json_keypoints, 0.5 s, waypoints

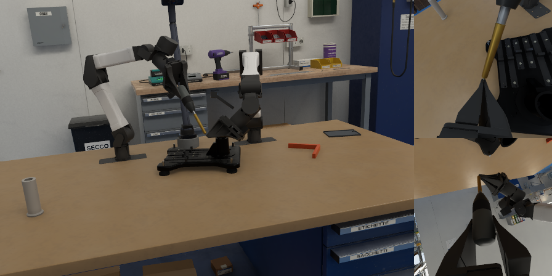R 284 -54 1044, 81 35 -47, -33 93 12, 37. L 386 10 906, -8 -73 -68, -80 45 -39, 1. Camera 1686 -300 1251, -94 22 -26, 24 97 -6
{"right": {"points": [186.6, -95.6, 1100.5, 293.4, -80.3, 1040.8, 274.4, -26.8, 1047.8]}, "left": {"points": [395.6, 97.7, 987.2, 377.7, 14.8, 901.7, 394.9, 5.2, 910.1]}}

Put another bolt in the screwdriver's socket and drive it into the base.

{"right": {"points": [196.9, -113.3, 1100.0, 299.0, -71.1, 1047.7, 269.4, -34.4, 1041.1]}, "left": {"points": [397.0, 99.4, 988.0, 379.0, 16.3, 902.8, 395.2, 7.4, 910.4]}}
